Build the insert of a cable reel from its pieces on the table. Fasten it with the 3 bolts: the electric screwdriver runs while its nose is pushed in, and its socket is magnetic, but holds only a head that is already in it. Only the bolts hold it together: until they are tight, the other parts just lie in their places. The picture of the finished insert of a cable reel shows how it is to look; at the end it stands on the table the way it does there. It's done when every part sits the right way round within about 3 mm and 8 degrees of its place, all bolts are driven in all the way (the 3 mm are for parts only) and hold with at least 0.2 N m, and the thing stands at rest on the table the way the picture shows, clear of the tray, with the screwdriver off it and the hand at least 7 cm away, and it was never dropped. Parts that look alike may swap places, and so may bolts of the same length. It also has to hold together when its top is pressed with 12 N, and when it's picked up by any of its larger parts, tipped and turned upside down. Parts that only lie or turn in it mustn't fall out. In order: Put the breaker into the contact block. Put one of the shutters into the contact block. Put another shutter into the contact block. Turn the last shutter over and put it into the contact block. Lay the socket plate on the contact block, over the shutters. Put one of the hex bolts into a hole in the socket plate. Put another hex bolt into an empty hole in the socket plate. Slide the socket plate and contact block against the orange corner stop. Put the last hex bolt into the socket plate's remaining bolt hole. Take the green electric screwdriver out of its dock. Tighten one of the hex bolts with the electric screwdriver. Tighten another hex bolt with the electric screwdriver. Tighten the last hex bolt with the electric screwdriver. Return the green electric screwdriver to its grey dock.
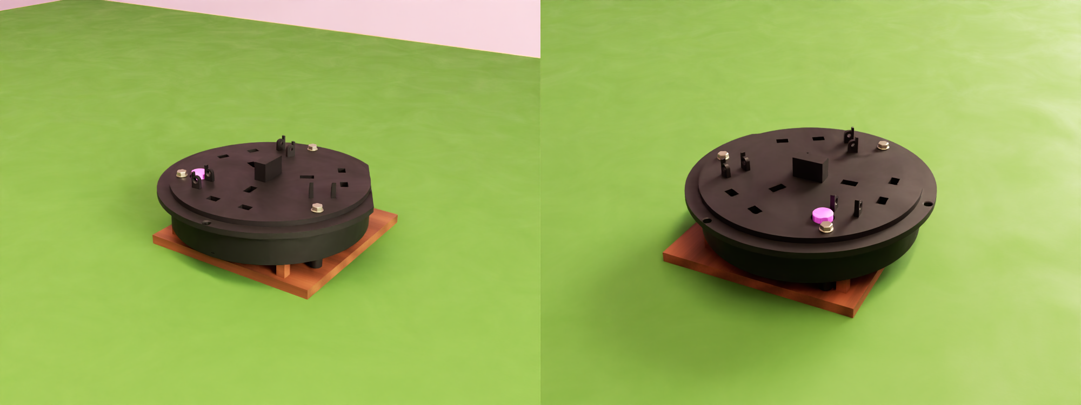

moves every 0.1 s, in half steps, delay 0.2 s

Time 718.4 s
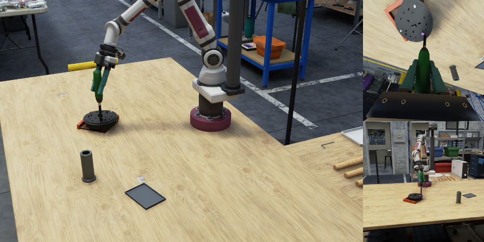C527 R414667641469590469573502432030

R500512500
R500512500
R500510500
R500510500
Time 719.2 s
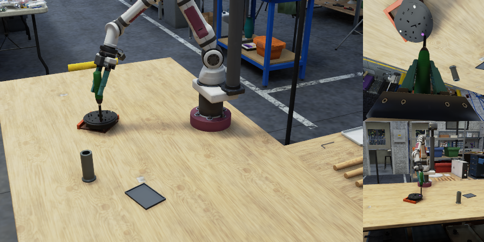C527 R414668642469590469573502432030

hold
hold
hold
R500516500
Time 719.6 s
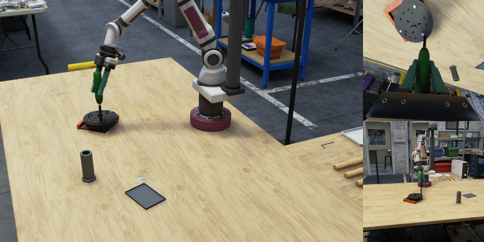C527 R413668642469590469573502432030

hold
R502514499
hold
hold
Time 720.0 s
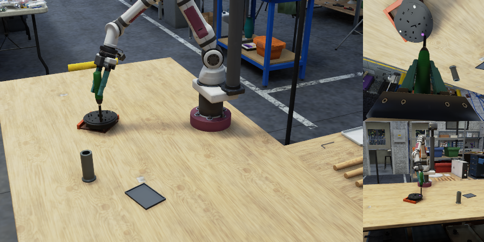C527 R413668642469590469573501432030

R500514500
R500516500
hold
hold
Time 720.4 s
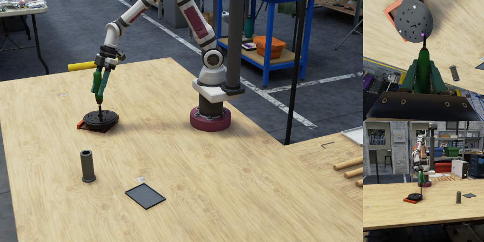C527 R413669642469590469573502432030

hold
hold
hold
hold
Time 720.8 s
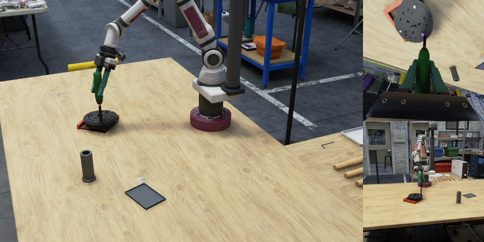C527 R413669642469590469573502432030

hold
R500516500
hold
hold
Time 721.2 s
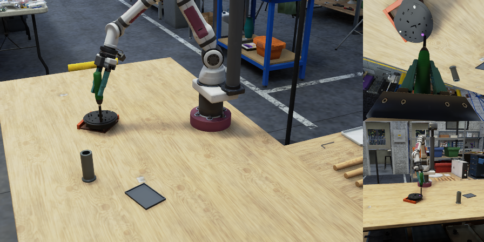C527 R413669642469590469573502432030

hold
hold
hold
hold
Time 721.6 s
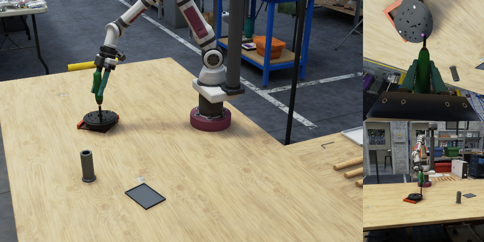C527 R413669642469590469573501432030

hold
hold
hold
hold
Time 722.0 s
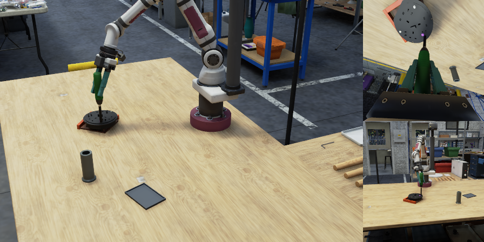C527 R413669642469590469573502432030

hold
hold
hold
R502514499
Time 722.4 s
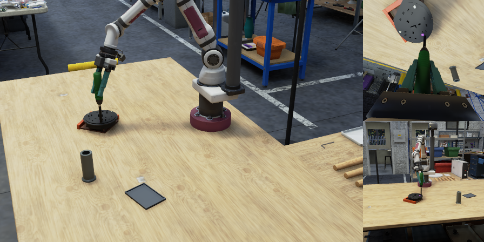C527 R413669642469590469573502432030

hold
hold
hold
hold
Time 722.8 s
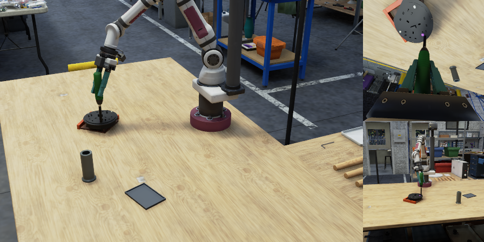C527 R414669642469590469573502432030

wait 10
R500510500
R498506501
R495502506496500495500
R491498511491500492500
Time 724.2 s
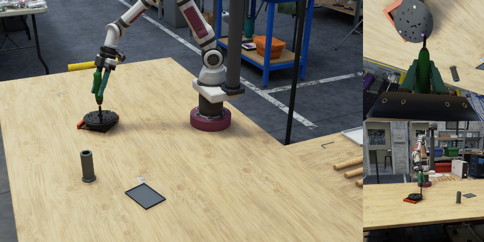C527 R414669642469590469573502432030

R488498518487500489500
R485502521482502488500
R482506526480502487500
R482506526477502486500
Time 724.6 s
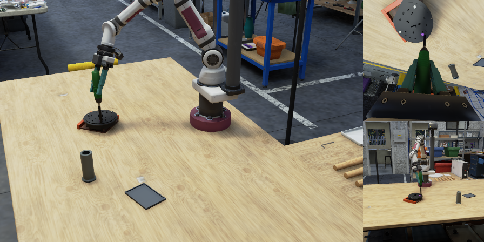C527 R412668643473590465574495432030

R481508528477500484500
R480510531477500484500
R483510528479502485500
R487510520485502490500
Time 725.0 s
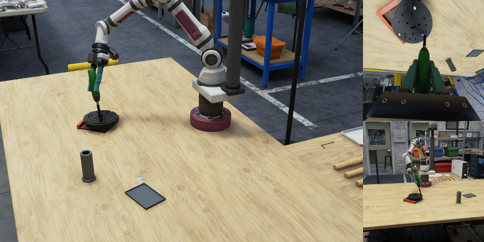C527 R408669649484584449572474435030

R493504512493500496500
R497498505
R499490502
R498484501
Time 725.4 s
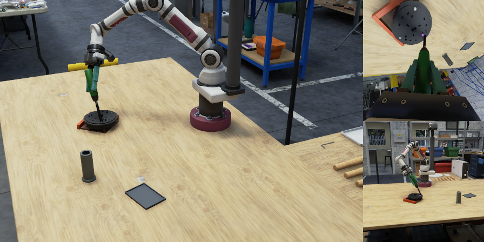C527 R406671653491578438568459439030

R500486500
hold
hold
hold
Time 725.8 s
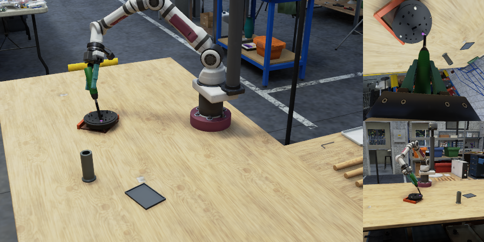C527 R406668653491578439569460439030

hold
hold
hold
hold
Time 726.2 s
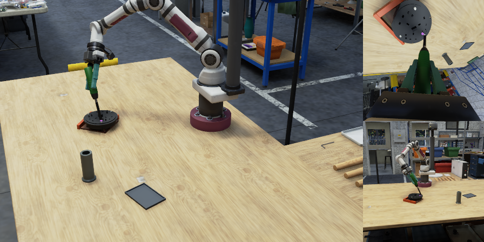C527 R406668653491578439569460439030

hold
hold
hold
hold
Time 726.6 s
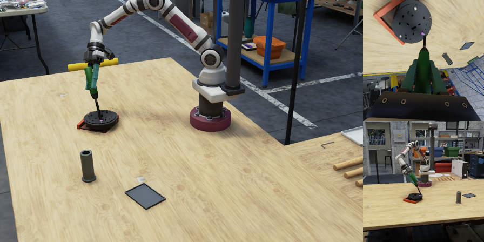C527 R406668653491578439569460439030

hold
hold
hold
hold
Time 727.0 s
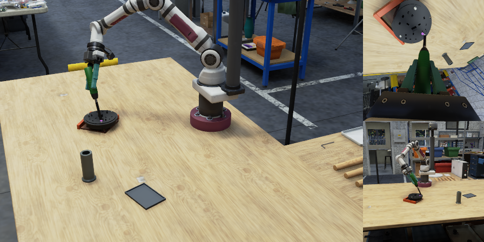C527 R406668653491578439569460439030

hold
hold
hold
hold
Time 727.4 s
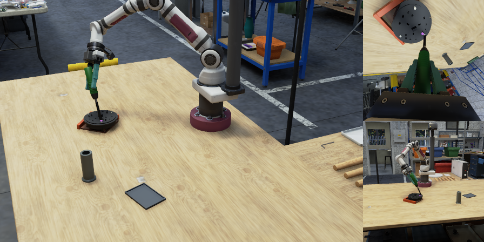C527 R406668653491578439569460439030

hold
hold
hold
hold
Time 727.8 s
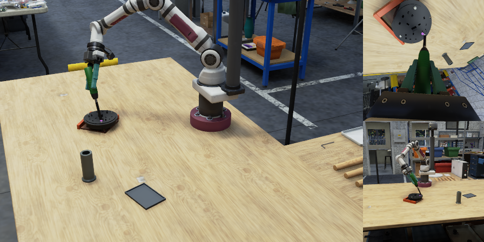C527 R406668653491578439569460439030

hold
hold
hold
hold
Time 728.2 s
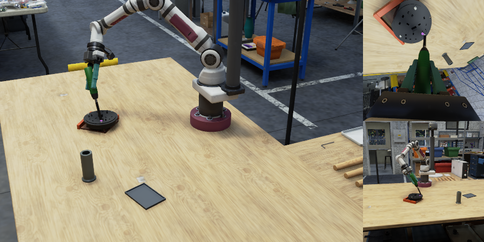C527 R406668653491578439569460439030

hold
hold
hold
hold
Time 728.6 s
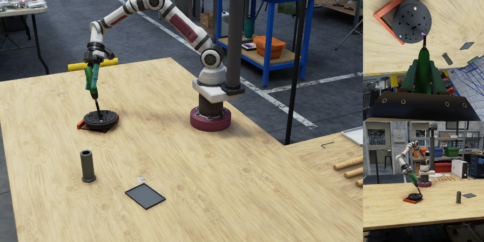C527 R406668653491578439569460439030

hold
hold
hold
hold
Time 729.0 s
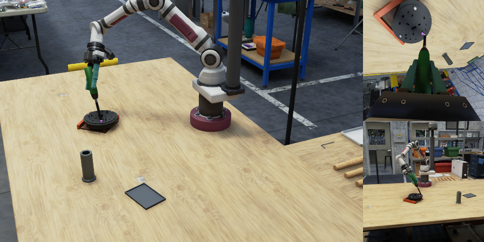C527 R406668653491578439569460439030

hold
hold
hold
hold
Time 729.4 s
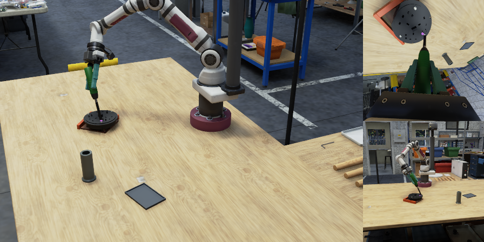C527 R406668653491578439569460439030

hold
hold
hold
hold
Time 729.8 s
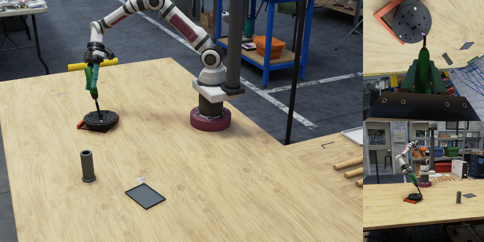C527 R406668653491578439569460439030

hold
hold
hold
hold
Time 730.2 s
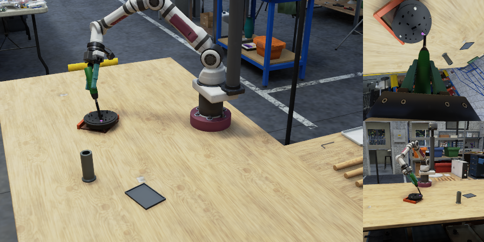C527 R406668653491578439569460439030

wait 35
R501494502
R503486503
R510478507506500505500
R521474517515500510500
R532472526523500514500
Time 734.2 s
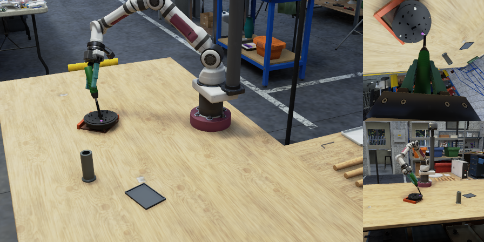C527 R406667654491578439569460439030

R543478533528500517500
R547484534531498520500
R545488533532498518500
R537492527527498515500
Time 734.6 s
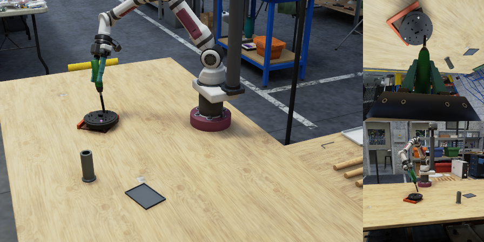C527 R412662659482585450572477434030

R524500518517498510500
R513504509510498505500
R506500505
R502498501
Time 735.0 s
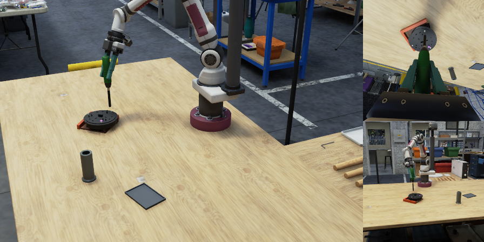C527 R420661664472590466574498433030

hold
hold
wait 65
R500504500
R500512500
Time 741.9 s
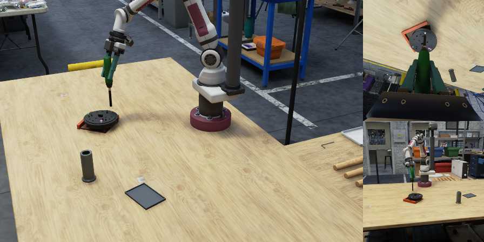C527 R420661664471590468574500433030

R500518500
R501522502
R501518502
R501512502
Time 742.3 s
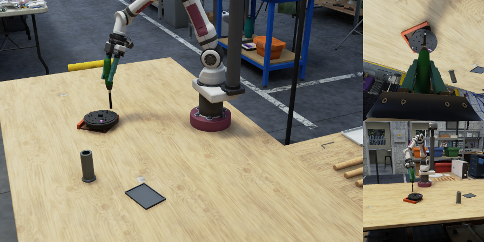C527 R420664664471590468574500433030

R502508501
R502506499
hold
hold
